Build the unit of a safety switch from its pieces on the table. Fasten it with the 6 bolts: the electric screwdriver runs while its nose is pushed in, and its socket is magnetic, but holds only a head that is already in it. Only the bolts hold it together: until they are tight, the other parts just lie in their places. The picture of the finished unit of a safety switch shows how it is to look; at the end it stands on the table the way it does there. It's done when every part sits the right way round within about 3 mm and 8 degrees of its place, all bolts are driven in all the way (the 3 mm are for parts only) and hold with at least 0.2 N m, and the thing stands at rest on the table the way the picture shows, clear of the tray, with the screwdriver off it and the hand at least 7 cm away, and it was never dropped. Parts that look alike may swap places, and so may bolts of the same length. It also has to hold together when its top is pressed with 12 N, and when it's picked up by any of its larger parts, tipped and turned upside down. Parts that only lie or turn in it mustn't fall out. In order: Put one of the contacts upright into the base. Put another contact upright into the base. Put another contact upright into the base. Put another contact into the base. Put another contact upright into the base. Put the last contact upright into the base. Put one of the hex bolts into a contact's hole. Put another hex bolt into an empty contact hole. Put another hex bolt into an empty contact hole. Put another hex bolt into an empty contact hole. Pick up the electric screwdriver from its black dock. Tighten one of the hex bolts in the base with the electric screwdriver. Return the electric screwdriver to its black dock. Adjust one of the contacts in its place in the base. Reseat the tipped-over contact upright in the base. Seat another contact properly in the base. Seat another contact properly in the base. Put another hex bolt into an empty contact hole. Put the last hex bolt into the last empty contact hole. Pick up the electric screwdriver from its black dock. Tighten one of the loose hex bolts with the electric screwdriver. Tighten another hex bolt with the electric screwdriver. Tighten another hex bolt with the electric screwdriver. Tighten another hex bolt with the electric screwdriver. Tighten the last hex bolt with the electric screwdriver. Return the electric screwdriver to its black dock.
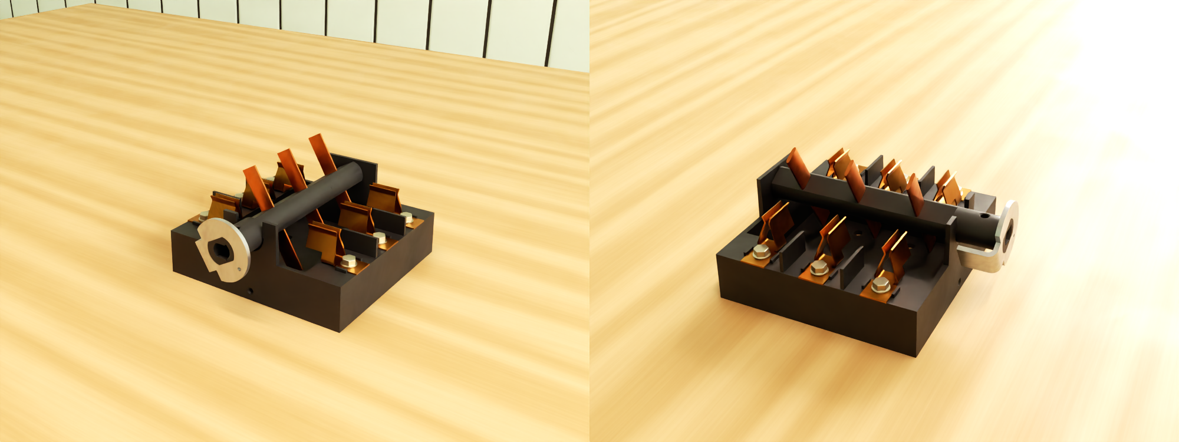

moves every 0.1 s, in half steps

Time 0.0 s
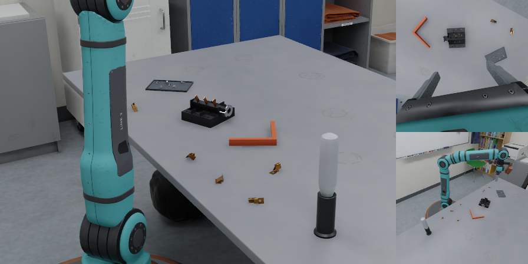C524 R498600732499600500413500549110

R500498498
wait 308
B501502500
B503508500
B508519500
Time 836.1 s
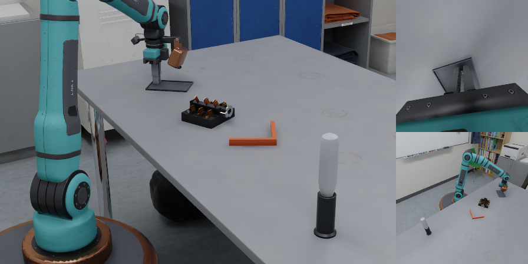C524 R451689799499600499532501595008

hold
R501500498
hold
hold
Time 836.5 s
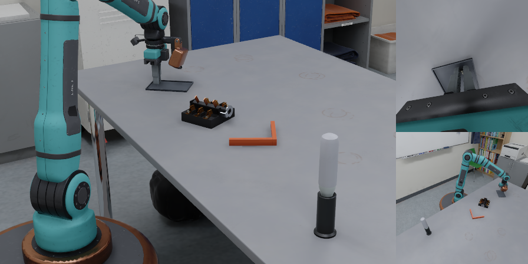C524 R451689799499600499529501596008

R500498498
hold
hold
R500498498500500500507
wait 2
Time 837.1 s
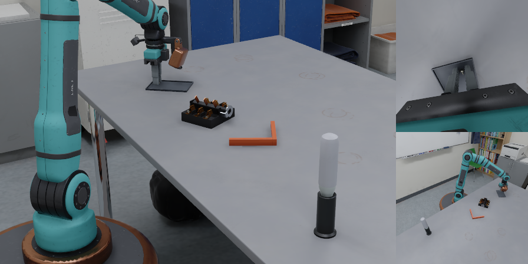C524 R451689799499600499529501596015

hold
R498494499
R498488500
R500480500502500500511
R502470500
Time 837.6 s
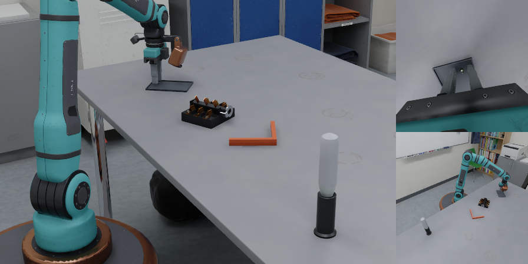C524 R451687799499600500529501596026

R503468497500500500508
R503472497
R503482497
hold
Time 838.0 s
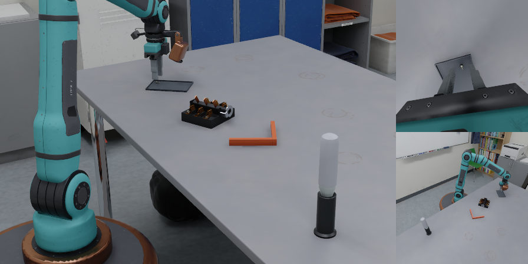C524 R452683799499600499529501596034

R500494498
hold
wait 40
R500498500500500500503
R500496500499500496500
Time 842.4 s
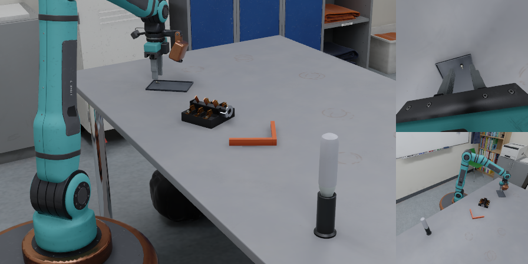C524 R452683799499600499529501596035

R500496500498500490492
R500494498494500477500
R499492496489498462494
R499488496484498444500
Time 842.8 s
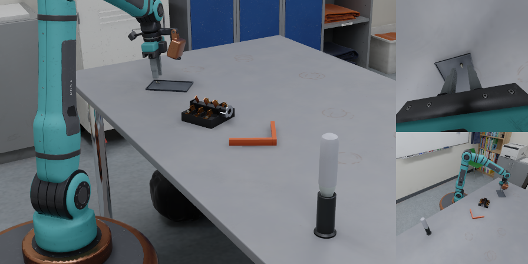C524 R452683799507600497529501596025

R499486496480498433495
R500486498478498427500
R500486498477498423497
R500486498480498425500
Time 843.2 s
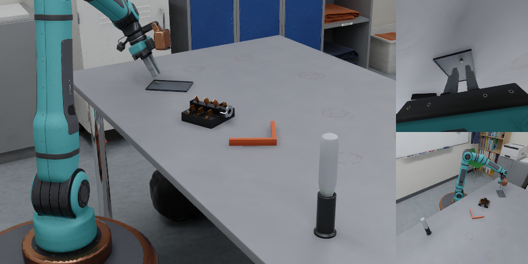C524 R452681798549586484528502596017

R498486499481498431500
R498490499485500446500
R500492500489500462500
R502494500494500477500
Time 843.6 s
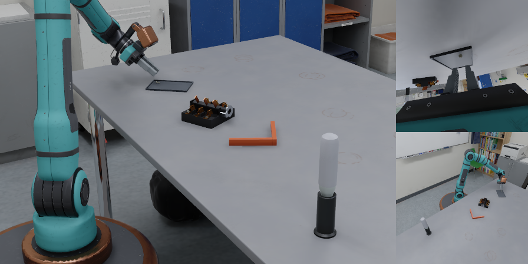C524 R452680799575562478527501596017

R501496498497500488503
hold
R499498496500500498496
hold
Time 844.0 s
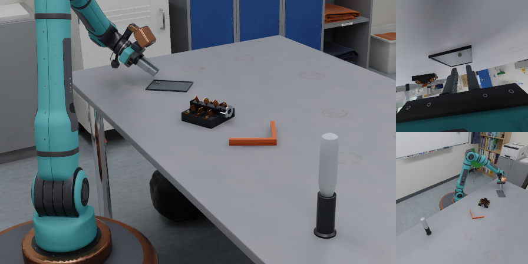C524 R452679799578558477527501596019

hold
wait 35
R501502498
R502510500
R502522501
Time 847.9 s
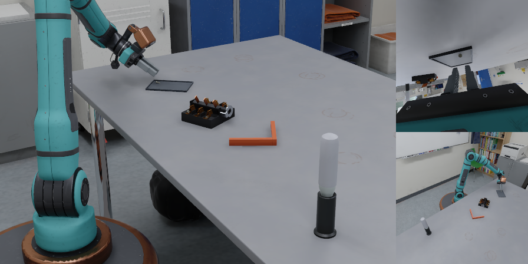C524 R452680798578558477527501596016

R501530504
R500532502
R500526500
R501516498
